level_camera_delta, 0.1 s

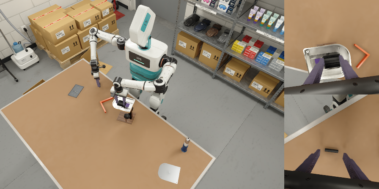R -432 1567 1373, 0 100 0, 16 0 -99, 82. L -175 1391 996, 0 100 0, -95 0 32, 53. Base. Camera 1615, 0 79 61, 100 0 0

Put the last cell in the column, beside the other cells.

R500500500 L500502500500500500490 B500500500
